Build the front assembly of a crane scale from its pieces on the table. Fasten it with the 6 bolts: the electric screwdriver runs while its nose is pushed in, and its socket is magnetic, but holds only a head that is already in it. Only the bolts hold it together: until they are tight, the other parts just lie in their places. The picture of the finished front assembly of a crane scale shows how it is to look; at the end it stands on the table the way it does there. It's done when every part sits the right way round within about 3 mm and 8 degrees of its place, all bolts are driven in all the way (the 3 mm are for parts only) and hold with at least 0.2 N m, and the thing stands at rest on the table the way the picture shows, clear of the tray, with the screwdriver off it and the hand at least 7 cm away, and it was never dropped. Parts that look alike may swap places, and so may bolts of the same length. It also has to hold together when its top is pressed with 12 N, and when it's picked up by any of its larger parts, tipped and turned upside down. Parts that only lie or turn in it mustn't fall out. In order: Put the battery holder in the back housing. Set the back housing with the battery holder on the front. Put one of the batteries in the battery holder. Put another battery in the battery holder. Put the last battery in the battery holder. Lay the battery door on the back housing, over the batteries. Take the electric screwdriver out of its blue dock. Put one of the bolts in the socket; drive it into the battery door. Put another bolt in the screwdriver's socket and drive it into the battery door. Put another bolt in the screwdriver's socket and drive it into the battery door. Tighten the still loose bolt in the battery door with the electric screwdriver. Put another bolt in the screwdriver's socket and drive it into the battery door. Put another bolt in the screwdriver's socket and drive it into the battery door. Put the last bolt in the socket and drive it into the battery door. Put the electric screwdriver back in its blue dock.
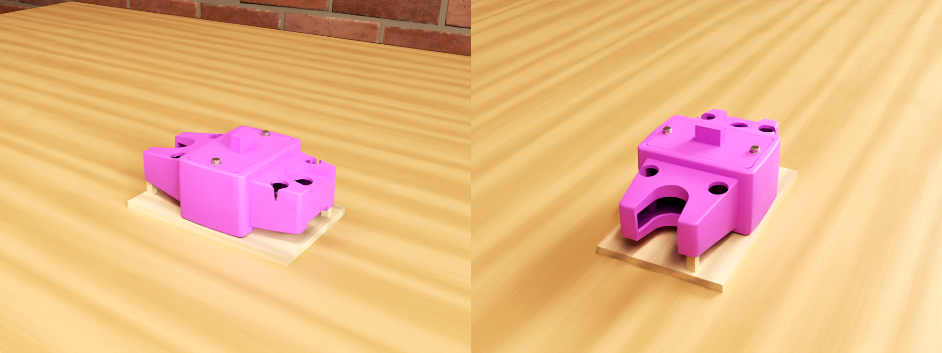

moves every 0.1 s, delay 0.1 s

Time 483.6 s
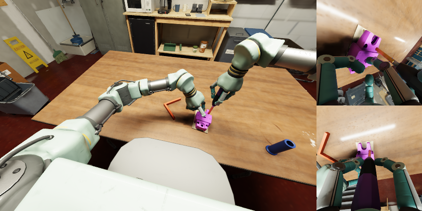C551 R572598339499600501556502417031t500476647i520511646m479512646e617534284 L559621336559580488566461564009t500499647i517491608m484491608e455583331

hold
hold
hold
hold
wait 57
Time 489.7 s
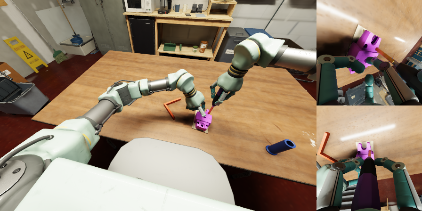C551 R572598339499600501556502417031t500476647i520511646m479512646e617534284 L559621336559580488566461564009t500499647i517491608m484491608e455583331

hold
hold
hold
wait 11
L502498502
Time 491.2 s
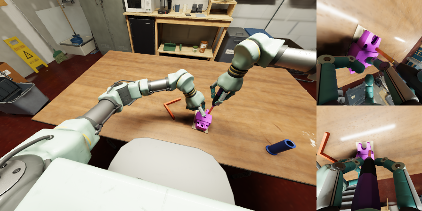C551 R572598339499600501556502417031t500476647i520511646m479512646e617534284 L559621336559580488566461564009t500499647i517491608m484491608e455583331

L505498507
L509498511
L510499513500501499500
L508501511
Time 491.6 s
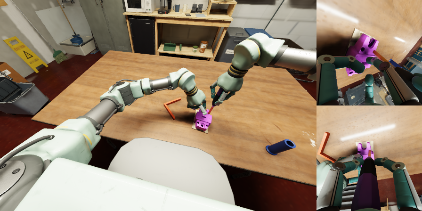C551 R572598339499600502556502417031t500476647i520511646m479512646e617534284 L561620339559580488566461564009t500499647i517491608m484491608e458582331

L505504506
L502507500
L499508497
L498507497
